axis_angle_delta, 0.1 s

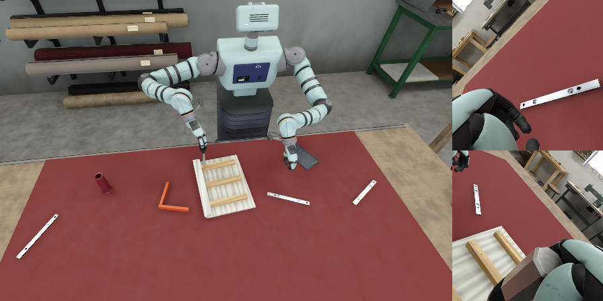R 512 -291 202, -3 11 -99, 94 34 1, 25, tips 11 18 104, 19 58 105, 3 54 106. L 610 89 94, 0 0 -100, -97 -23 0, 3, tips 14 -28 90, 15 -51 91, 5 -36 62. Base. Camera 1255 -294 981, -66 10 -75, 13 99 1

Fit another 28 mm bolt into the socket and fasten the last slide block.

right position: 0.0 -0.2 0.0; rotation: -0.97 -0.26 0.00 2.4; gripper: 0.9; thumb: 0.3 1.6 -0.4; index: -0.1 -1.3 -0.4; middle: 0.0 -0.2 -0.1
left position: 0.0 0.0 0.0; gripper: 0.3; thumb: 0.0 0.0 0.0; index: 0.0 0.0 0.0; middle: 0.0 0.0 0.0
base: 0.0 0.0 0.0
